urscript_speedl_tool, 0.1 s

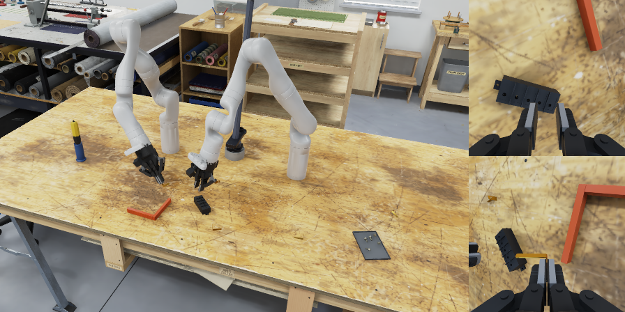R -279 951 1353, 48 80 -37, -83 55 11, 1. L -112 957 1324, -26 96 8, -71 -24 66, 19. Camera 1078, 2 53 85, 100 -3 0

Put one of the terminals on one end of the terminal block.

speedl(in_tool([-0.043, -0.086, 0.032, 0.27, 0.13, 0.27]), a=5) # right
rq_move(255) # right
speedl(in_tool([0.005, 0.007, -0.014, -0.08, 0.03, -0.68]), a=5) # left
rq_move(198) # left
